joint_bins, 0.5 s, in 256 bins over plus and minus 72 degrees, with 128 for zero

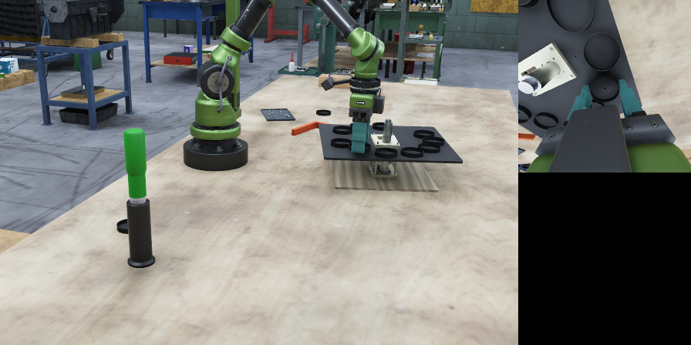R joints -31 28 -49 110 8 64 -48, 383 -60 104, -1 0 -100, 1 -100 0, 51. Camera 563 -1418 504, -28 90 -33, 95 30 1

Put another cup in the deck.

128 129 129 128 129 127 128 179
